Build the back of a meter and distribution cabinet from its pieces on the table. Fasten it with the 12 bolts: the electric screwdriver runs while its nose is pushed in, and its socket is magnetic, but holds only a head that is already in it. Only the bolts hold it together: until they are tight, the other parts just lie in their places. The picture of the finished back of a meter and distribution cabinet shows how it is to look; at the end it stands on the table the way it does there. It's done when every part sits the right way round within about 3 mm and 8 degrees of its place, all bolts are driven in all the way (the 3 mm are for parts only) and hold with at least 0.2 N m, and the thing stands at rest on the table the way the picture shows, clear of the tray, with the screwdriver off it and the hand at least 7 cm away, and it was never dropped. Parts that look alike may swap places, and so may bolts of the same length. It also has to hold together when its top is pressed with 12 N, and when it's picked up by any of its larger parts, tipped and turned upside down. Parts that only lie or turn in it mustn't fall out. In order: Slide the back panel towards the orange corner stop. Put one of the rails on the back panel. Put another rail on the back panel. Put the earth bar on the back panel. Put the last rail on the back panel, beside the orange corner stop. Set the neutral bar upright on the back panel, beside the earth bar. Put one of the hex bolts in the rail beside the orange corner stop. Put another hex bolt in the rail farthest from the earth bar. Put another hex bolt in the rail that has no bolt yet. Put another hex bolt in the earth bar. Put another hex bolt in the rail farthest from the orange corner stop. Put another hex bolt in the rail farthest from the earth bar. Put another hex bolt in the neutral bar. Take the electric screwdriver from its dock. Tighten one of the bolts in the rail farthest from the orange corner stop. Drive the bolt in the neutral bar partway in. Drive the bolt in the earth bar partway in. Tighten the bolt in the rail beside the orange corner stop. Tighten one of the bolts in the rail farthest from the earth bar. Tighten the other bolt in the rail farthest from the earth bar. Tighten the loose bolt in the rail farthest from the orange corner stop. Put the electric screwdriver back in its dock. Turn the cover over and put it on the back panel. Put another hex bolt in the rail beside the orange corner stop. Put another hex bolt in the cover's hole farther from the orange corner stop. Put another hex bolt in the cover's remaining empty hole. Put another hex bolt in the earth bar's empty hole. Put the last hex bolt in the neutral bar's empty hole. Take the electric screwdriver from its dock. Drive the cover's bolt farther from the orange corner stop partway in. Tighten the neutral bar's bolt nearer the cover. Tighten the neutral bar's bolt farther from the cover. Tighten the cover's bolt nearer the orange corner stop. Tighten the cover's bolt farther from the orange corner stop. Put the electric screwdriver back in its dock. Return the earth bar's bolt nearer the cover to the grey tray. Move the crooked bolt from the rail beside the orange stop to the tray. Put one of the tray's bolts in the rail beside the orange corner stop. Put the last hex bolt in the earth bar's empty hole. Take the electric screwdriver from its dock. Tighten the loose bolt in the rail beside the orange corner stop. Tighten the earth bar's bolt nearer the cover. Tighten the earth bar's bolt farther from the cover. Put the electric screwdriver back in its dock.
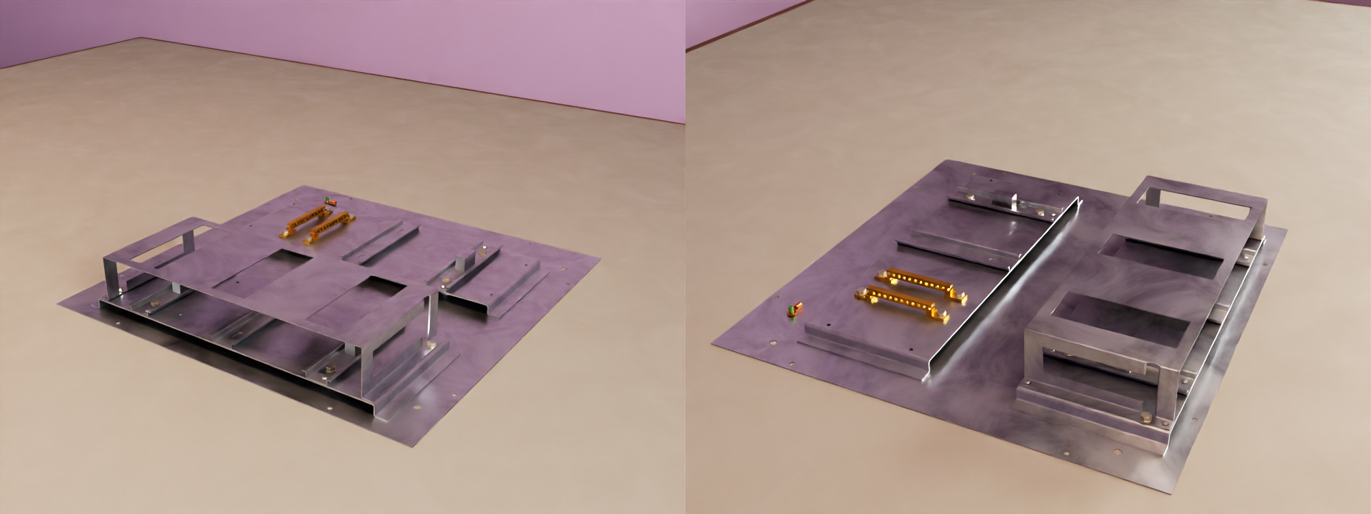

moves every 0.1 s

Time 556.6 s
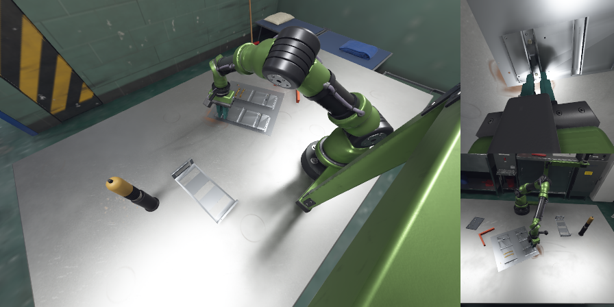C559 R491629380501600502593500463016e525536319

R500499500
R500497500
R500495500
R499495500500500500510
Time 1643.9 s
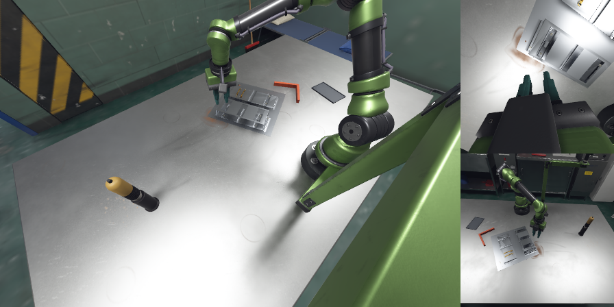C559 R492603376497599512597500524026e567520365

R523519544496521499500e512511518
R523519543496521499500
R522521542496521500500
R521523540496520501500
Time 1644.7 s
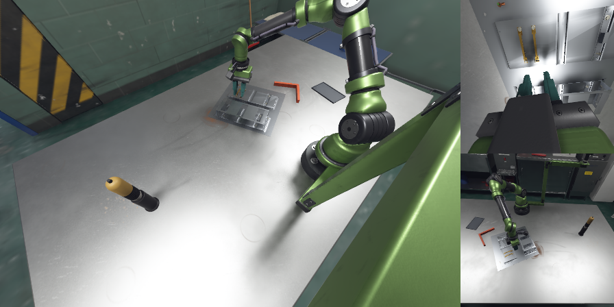C559 R511622411500600500594500466026e575533381

R509512515499507500500
R503510506500504500500
R501506502
R500502501500500500500
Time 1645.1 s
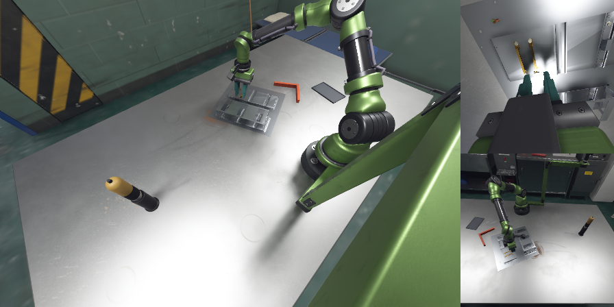C559 R512626414500600500592500461026e576536383

R500500500
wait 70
R500500500500500500490
hold
R500501500500501500500
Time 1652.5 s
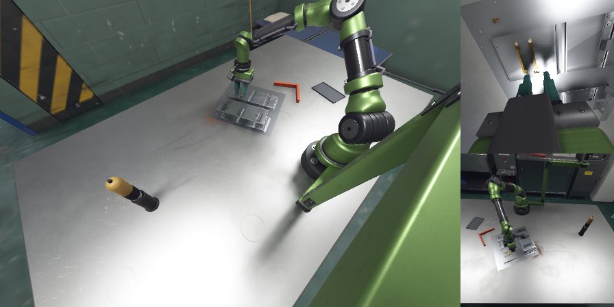C559 R512626413500600500592500461026e576536383

R499502500
R499503500500502500500
R499503500
R499502499500502500500
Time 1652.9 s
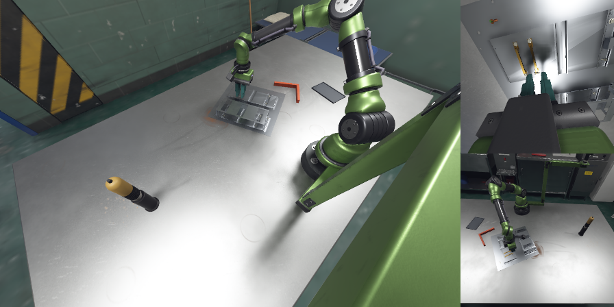C559 R512627413500600500591500458016e575536383

R500502499500502500500
R500502500500502500500
hold
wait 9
R500501499
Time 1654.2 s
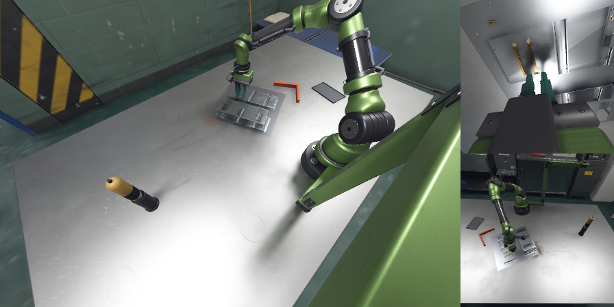C559 R512628413500600500590500456016e575536383

R500502499
R500503500
R500504500e500504503
R500504500
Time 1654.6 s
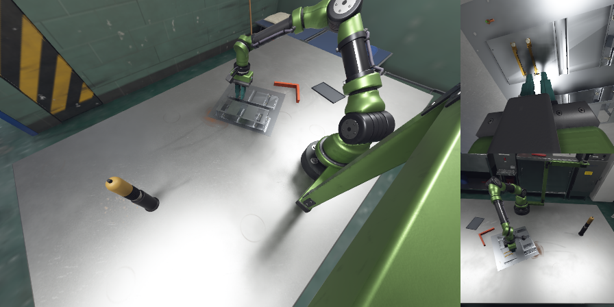C559 R512629413500600500590500456016e575537383

R500503500500500499500
R500502500
R500501500500500500500
hold
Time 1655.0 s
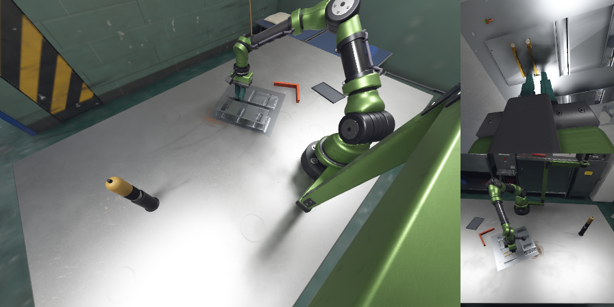C559 R512630413501600500590499456016e575538384

hold
hold
hold
hold
hold
R500500500500500500497
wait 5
R500500500500500500497
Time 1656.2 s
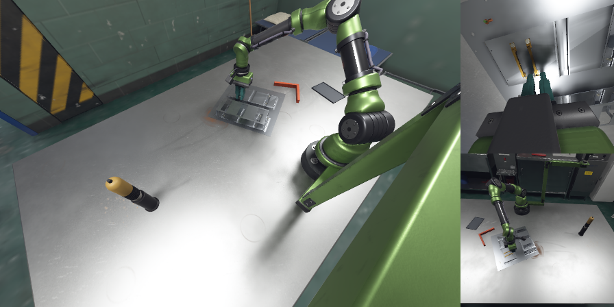C559 R512630413501600500590499456012e575538384

hold
R500500500500500500497
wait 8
R500498499
R500496499
R500495500
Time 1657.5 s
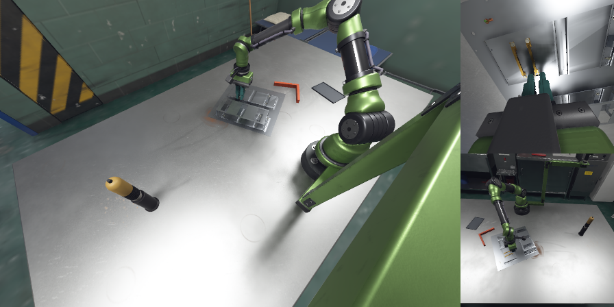C559 R512629413501600500590499456012e575537383

R500494501
R500493501
R500494500
hold
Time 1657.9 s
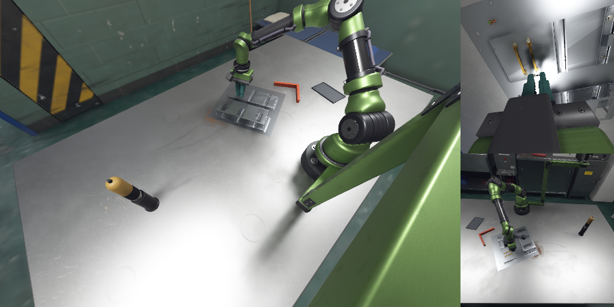C559 R512626413501600500590499456012e575536383

hold
hold
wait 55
R501498500
R503493500
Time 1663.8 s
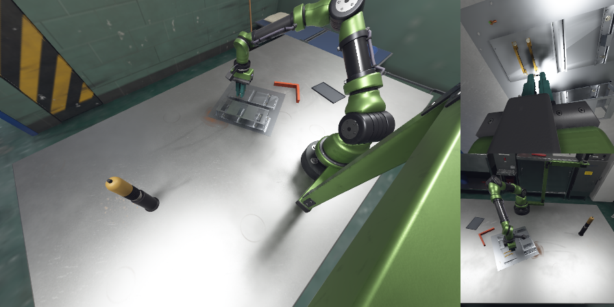C559 R512626413501600500590499456012e575536383

R509490501
R523490503500499500500
R536490504500498500500e530487495
R545489505500497500500
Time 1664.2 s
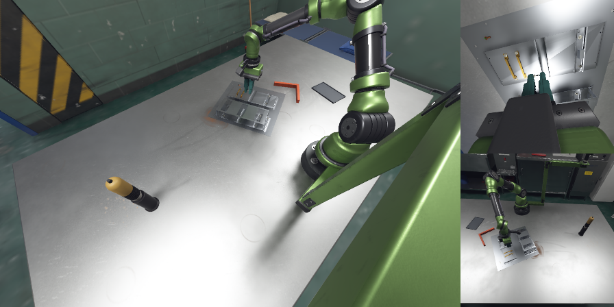C559 R524621415501600500591500458012e583531380

R549490506500497500500
R551493505499497500500
R552496504499497500500e527484483
R552497503500497500500e518481478
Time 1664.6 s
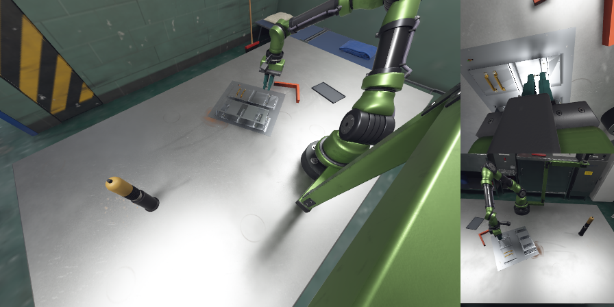C559 R547618417500600500593500463012e598524374

R552498504500498499500e511481477
R551499506500498499500e506484480
R550500506500497500500e504487483
R551501505500497500500e503490485
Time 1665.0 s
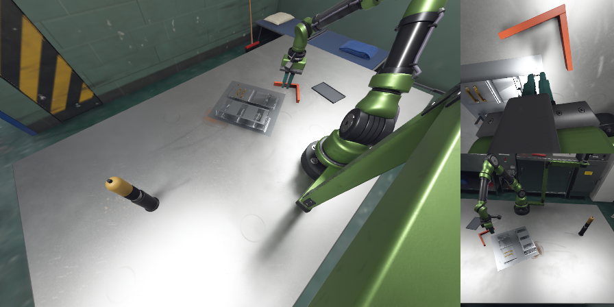C559 R570618419500600500594500466012e602516364

R551503504500497500500e502493489
R551503504500497500500e502495492
R551504504500497499500e502498496
R552506505500497499500e503501500
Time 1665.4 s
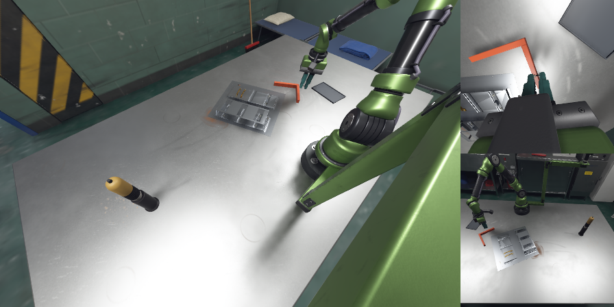C559 R593620421500600500596500471012e603514360

R552507506500497500500e504504504
R552510506500497500500e506506508
R552513505500497500500e506509511
R550514504e506511513
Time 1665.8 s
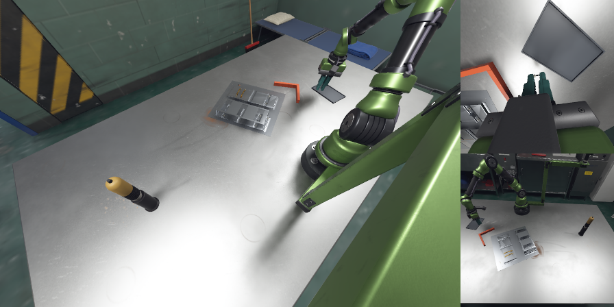C559 R616624423499600500597501474012e606517364

R544514503500498499500e506512513
R535513502500497499500e506511512
R523513502
R510512501e500508509
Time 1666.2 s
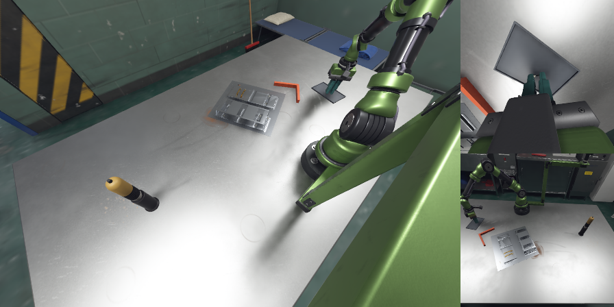C559 R629630424500600500597500477012e609522369

R502509501
hold
R500502500
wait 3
R499502499500500500508
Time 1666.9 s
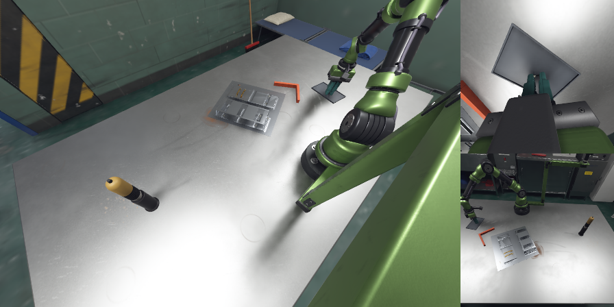C559 R630632425500600500597500477012e608523370

hold
hold
hold
hold
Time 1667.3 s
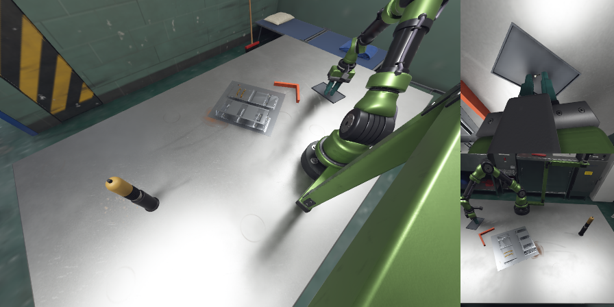C559 R629632424500600500597500477019e608523370

hold
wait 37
R500500500500500500505
R499497500
R498492500499501500500e493497499
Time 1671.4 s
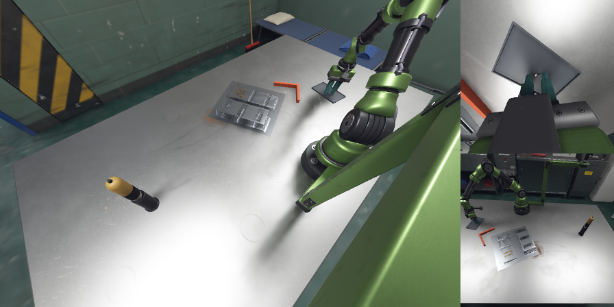C559 R629631424500600500597500477020e608523370

R492489499498506501500
R482488497497511502500e483495499
R473487494495517502500
R464486492493522503500
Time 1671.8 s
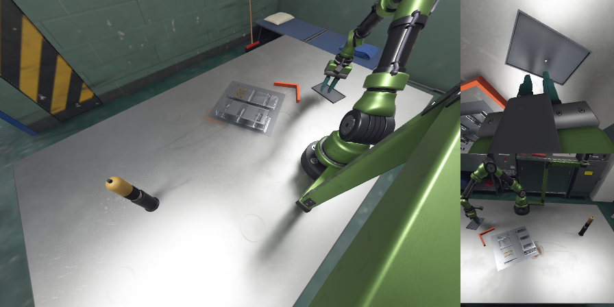C559 R620626422497600494590501457024e601520369

R457486490493527504500
R452487488492530506500
R449490487492531507500
R449492487493532508500
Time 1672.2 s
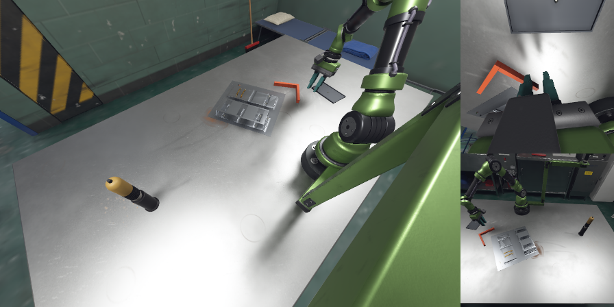C559 R598620417483598487562501421024e592516366

R448494487494532509500
R448496488495532510500
R448497489497532510500
R449498489498532510500
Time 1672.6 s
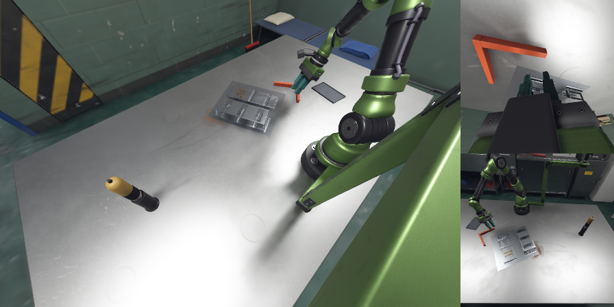C559 R575619412464593495517501401024e587512360

R449501489499531511500
R448503490501531511500
R452504490502529510500
R459507491502525509500
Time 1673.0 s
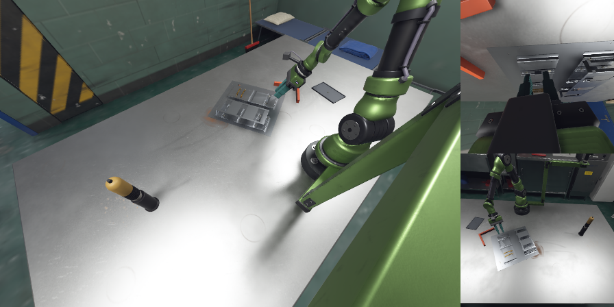C559 R553620407452586515472501404024e584509352

R465508493502522507500
R471506494502519506500
R479505495502514504500
R488507497501508502500
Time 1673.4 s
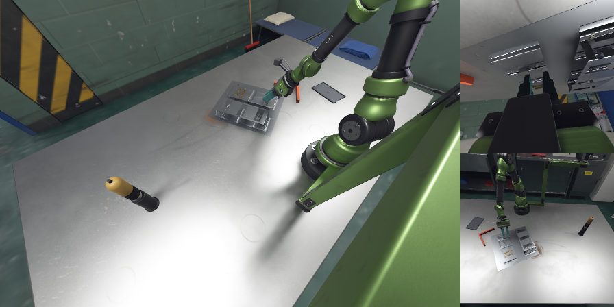C559 R542623404451582530449501414024e581508351

R494506499
R498503500500501501500
hold
hold
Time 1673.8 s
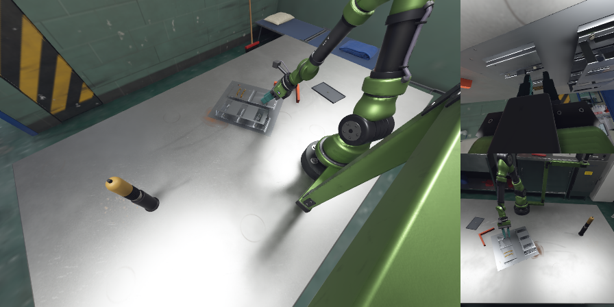C559 R541625404451582530447500415024e580509352

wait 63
R500500500500500500497
hold
hold
R500500500500500500497
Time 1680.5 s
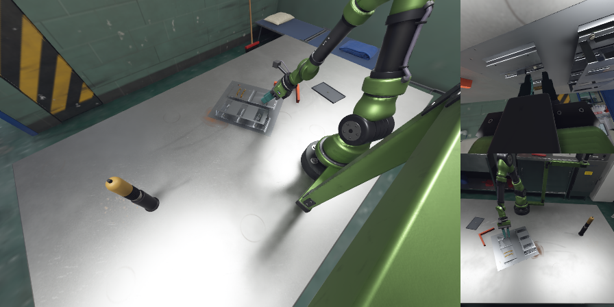C559 R541625404451582530447500415021e580509352

hold
R500500500500500500497
hold
R500500500500500500497
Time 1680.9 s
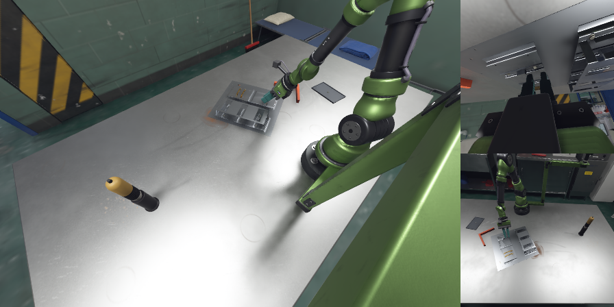C559 R541625404451582530447500415015e580509352

hold
hold
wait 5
R502502499
R503504498
